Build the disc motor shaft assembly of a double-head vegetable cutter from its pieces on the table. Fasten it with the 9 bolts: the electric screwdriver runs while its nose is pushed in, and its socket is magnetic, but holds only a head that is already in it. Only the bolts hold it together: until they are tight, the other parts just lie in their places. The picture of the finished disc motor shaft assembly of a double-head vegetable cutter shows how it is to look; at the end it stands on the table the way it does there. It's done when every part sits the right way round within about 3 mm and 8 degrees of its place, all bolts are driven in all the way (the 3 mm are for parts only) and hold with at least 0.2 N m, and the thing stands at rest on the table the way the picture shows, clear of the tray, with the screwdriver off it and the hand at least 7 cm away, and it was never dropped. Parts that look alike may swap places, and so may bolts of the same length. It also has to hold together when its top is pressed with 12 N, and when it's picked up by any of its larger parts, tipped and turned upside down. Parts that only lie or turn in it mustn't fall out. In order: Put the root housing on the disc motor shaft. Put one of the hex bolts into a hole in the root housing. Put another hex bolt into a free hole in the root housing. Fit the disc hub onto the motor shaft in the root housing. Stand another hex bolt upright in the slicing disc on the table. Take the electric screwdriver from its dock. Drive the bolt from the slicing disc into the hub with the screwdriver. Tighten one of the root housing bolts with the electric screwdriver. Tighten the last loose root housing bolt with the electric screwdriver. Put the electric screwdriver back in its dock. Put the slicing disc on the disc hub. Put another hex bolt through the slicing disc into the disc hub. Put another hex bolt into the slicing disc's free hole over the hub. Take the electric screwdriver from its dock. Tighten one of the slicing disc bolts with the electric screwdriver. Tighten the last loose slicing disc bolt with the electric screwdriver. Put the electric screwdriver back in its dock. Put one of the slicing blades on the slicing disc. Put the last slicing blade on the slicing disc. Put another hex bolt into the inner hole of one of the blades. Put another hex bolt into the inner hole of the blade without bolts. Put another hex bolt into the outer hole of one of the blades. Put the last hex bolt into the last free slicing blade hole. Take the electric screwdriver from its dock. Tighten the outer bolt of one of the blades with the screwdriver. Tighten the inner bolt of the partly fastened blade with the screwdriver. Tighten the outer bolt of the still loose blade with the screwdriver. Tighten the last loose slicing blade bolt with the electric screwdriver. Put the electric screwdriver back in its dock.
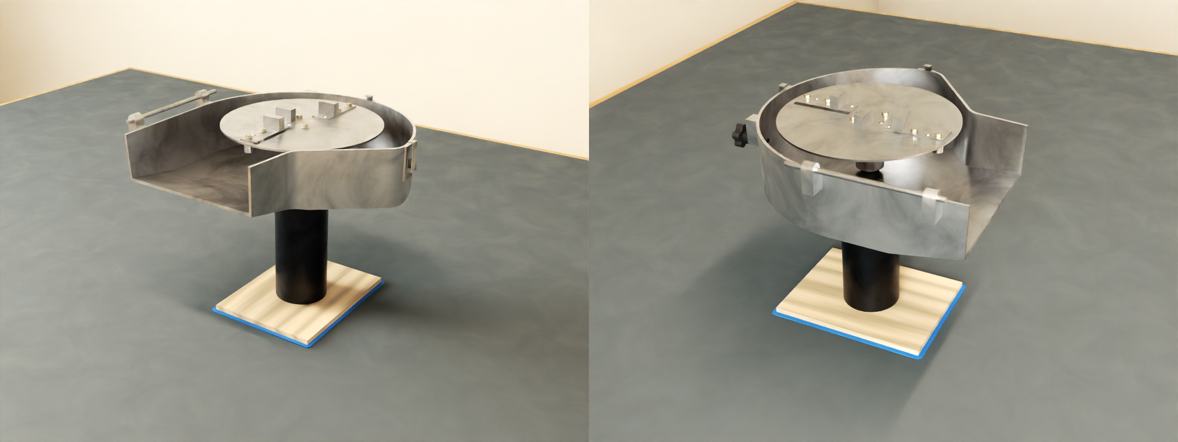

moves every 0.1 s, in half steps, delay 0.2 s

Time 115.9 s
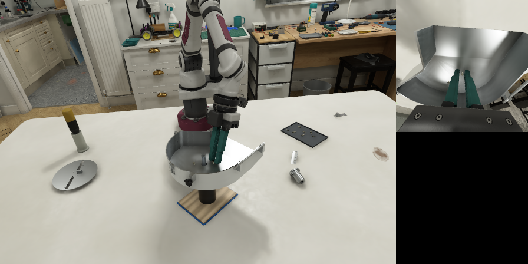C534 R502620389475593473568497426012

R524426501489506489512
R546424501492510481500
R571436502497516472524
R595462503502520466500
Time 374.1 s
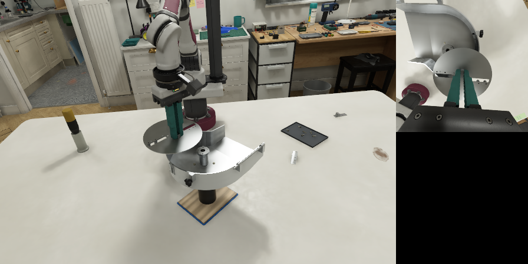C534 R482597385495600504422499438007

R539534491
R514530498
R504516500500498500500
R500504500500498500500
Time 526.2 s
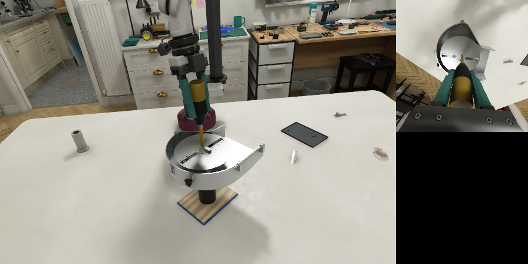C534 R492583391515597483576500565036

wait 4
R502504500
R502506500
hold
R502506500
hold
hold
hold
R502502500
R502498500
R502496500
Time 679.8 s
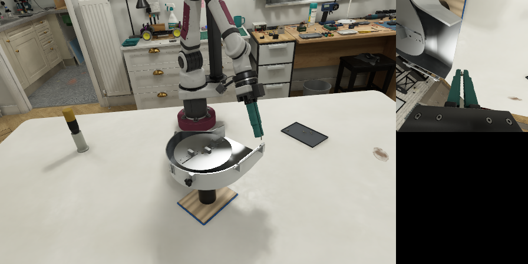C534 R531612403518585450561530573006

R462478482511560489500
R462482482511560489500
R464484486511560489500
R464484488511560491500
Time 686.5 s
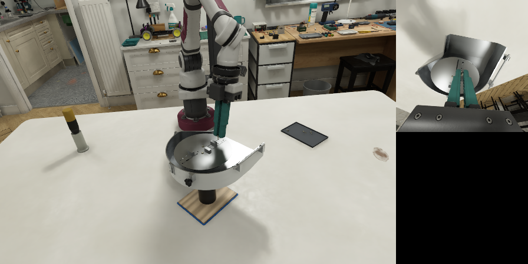C534 R506602394484597483575500434006

R500512502
R500512500
R500510500
R500508500
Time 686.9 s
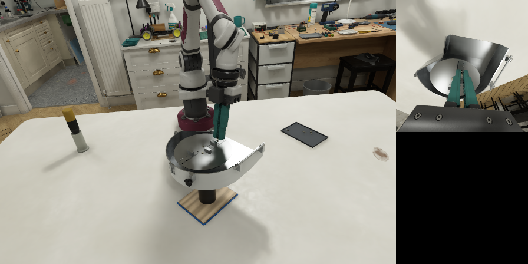C534 R506605395485597482575500434006

R500506500
R500504500
R500508500
R500510498
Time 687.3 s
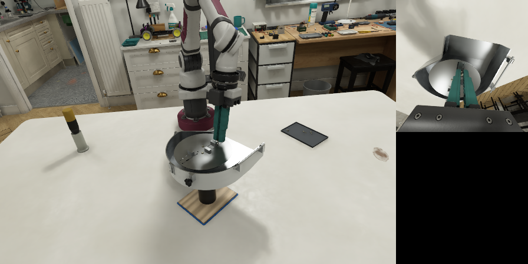C534 R505606395485597482575500434006

hold
hold
hold
hold
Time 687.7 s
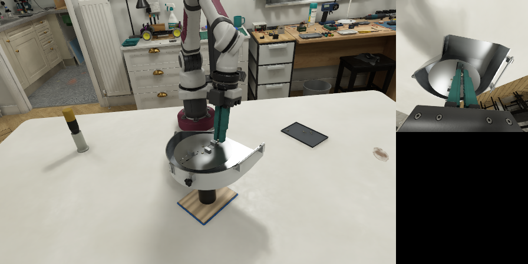C534 R506606394485597482575499434006

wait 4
R498508500
R498506500
R498504502
hold
R498504504
R498502504
R498502504
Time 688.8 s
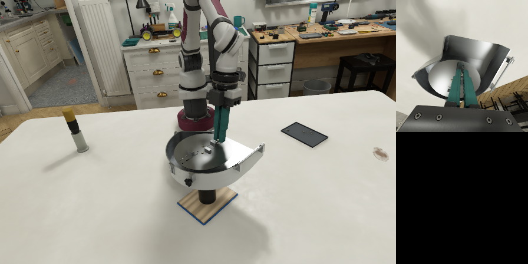C534 R506606395485597482575499434006

hold
hold
R498502502
R498504502
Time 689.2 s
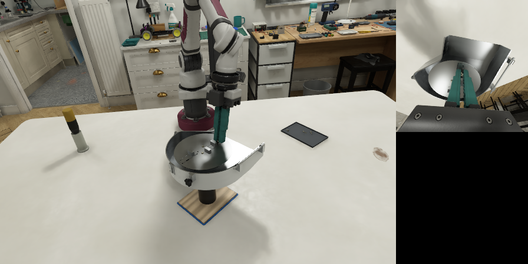C534 R506607395485597482575499434006

hold
hold
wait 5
R498500502500502502514
R498500502500502502506
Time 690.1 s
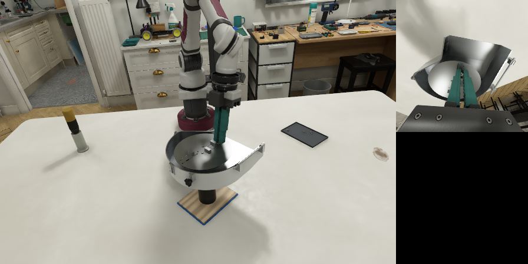C534 R506607395485597482575499434006

R498500502502500500500
hold
hold
R500500500
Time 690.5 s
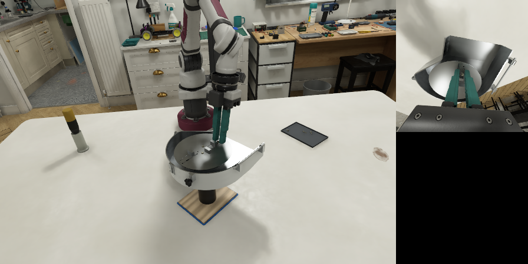C534 R505607395485597482575500433012

hold
hold
hold
hold
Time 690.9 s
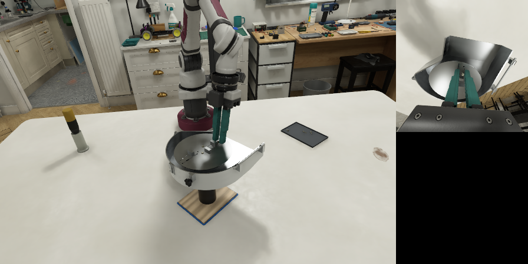C534 R505607395485597483575500433012

hold
hold
hold
hold
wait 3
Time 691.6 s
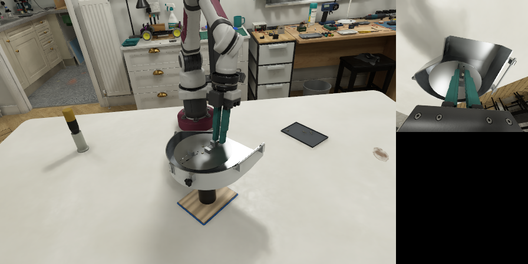C534 R505607395485597483575500433012

hold
hold
hold
hold
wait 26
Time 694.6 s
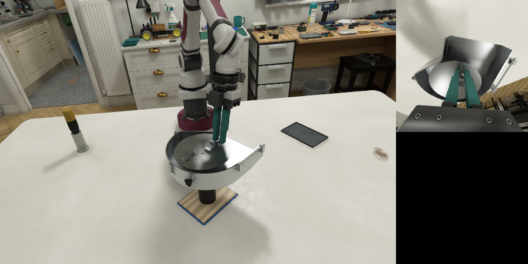C534 R505607395485597483575500433012

hold
hold
hold
hold
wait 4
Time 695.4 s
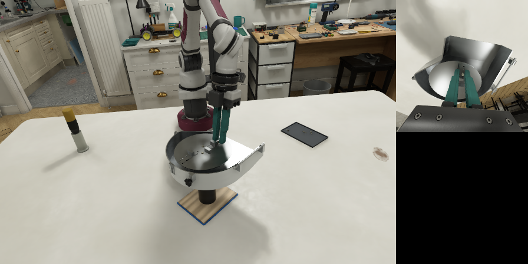C534 R505607395485597483575500433012

hold
hold
hold
hold
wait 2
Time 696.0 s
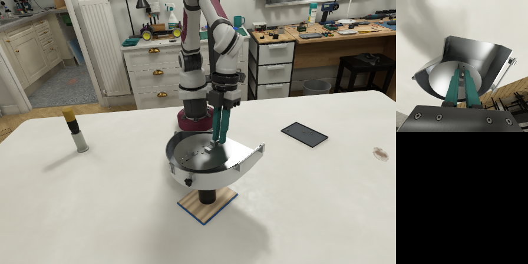C534 R505607395485597483575500433012

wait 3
R500492500
R502474502
R517470508506496499500
R549490521518490498500
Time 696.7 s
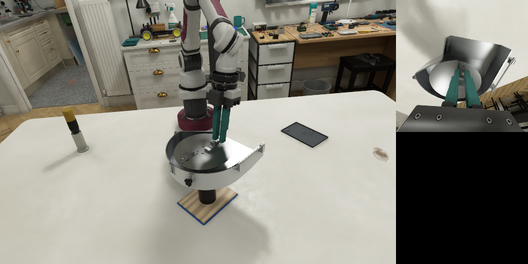C534 R505606395485597483575500433012

R574512532528484499505
R587530542536478498500
R590540550540478493500
R591546556539478491500
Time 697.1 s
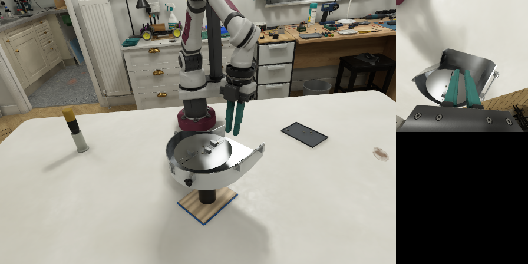C534 R515604399486599493579507439013

R589546558539476491500
R588546560541476491500
R582546563541478491500
R576546568541480489504
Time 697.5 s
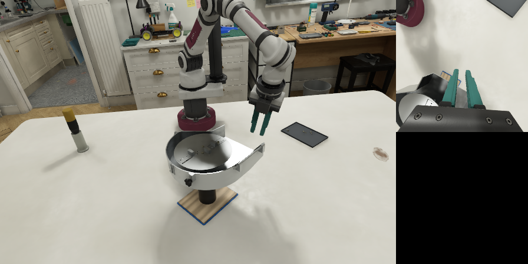C534 R536613413489597523590520461017

R573546572541480487503
R569544575541480487500
R563542575539482487500
R560542580541484485500
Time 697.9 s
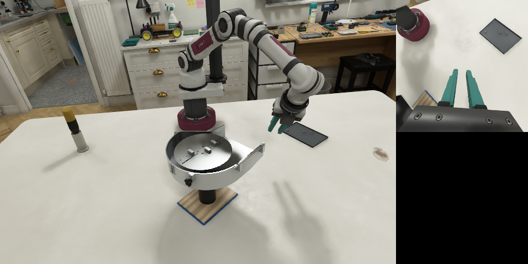C534 R552622428489586550596522482020

R558542584541486485500
R556540588541486485500
R551540589541488485500
R545544589539490487500
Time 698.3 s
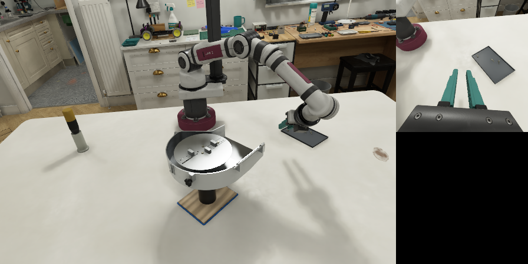C534 R565631446488569572599516501020

R538546586537492488500
R531544575533494488500
R523542556525498491500
R511542529513500494500
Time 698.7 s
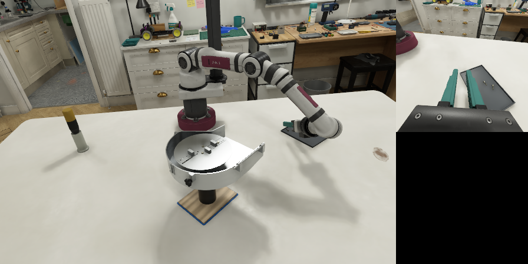C534 R574639464487547587599505513020

R505532509
R502516502
R500506500
hold
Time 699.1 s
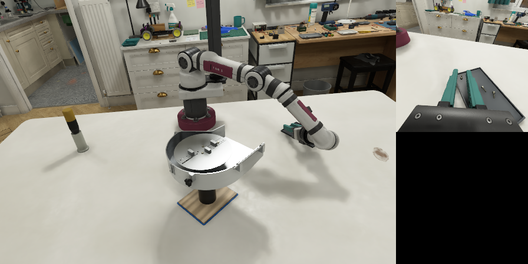C534 R576647470487540591599500514020

hold
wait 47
R500500500500500500492
R500504502498498498500
R498510504492494499500
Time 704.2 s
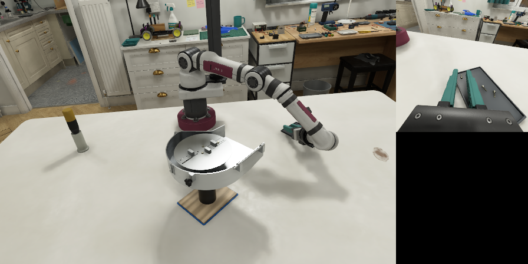C534 R576647470488540591599500513020

R498512504490494499500
R500510502
R500508500
R500508500
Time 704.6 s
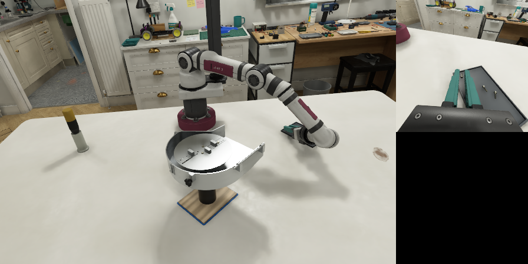C534 R576649471485544588599500516012

R500508500
R500508500
R500508500
R498508500500500500488
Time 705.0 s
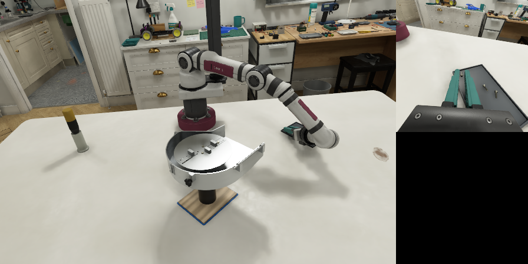C534 R576650471485545588599500517012

R498506498
hold
hold
hold
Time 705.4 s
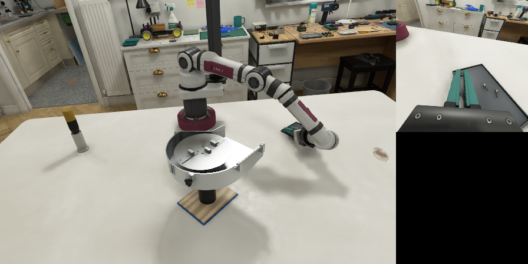C534 R576651471485544589599500516006

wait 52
R489494495496496498500
R479482488494492497500
R464470470491486493500
R450464451490480485500
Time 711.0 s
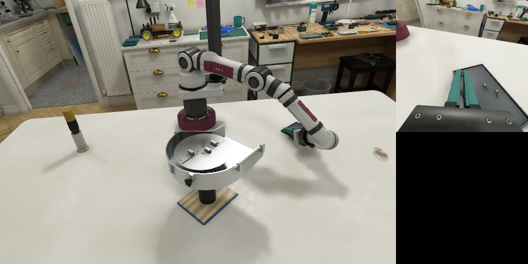C534 R576650470485545588599500517006

R442458436487476477500
R442450430487474473500
R441444426488472469500
R441440424488472467500
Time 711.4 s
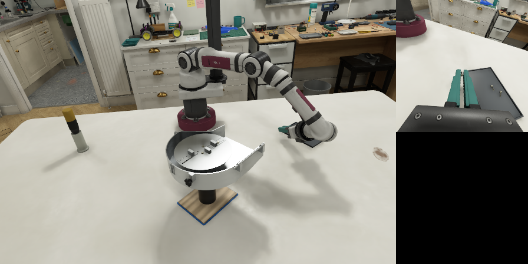C534 R566643461480554582595490529006

R439440426488474467500
R440440430488472467500
R436440433488472467500
R434440435486472467500
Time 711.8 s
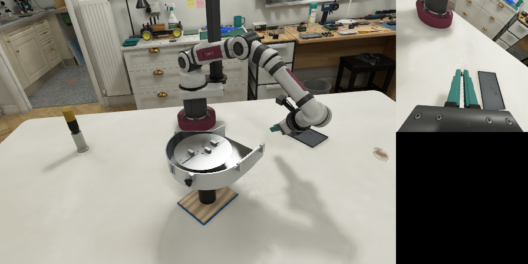C534 R552631444481567572583471548006

R432438437486470467500
R432438437488468467500
R430440438486466465500
R429442440486466465500
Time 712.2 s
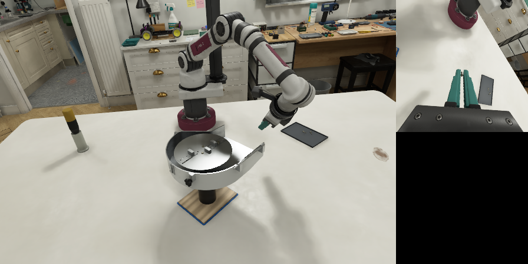C534 R538618430486578561562458567006

R425448442484466466500
R421454443482464464500
R418460439482462464500
R418466435480464464500
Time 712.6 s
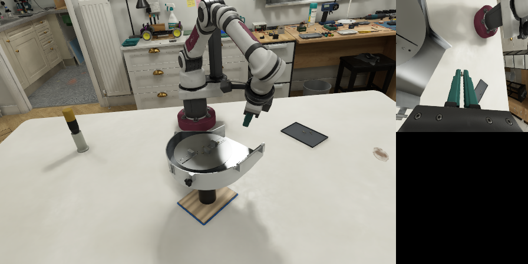C534 R522606416495587550531454583006

R416472435476466467500
R414476435474466469500
R412486436473468473500
R414496435471474475500
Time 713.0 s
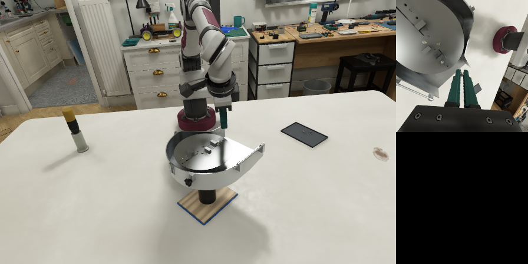C534 R504600402508593536495464593006

R422504435471482479500
R430510438474488485500
R453518455481494490500
R475524475487498495500
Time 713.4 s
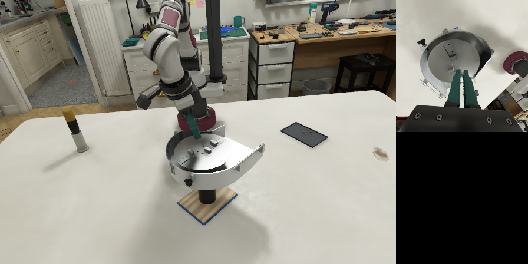C534 R486599388521596520472486595006

R489518489
R496506496
R500502498498500500500
R500500500
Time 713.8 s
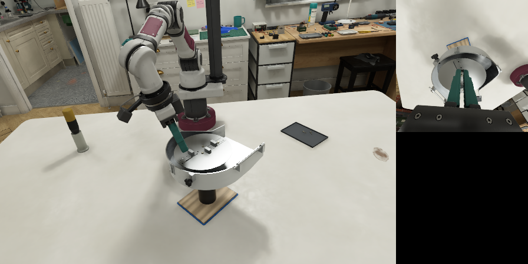C534 R479603381525596512469496595006

hold
hold
hold
hold
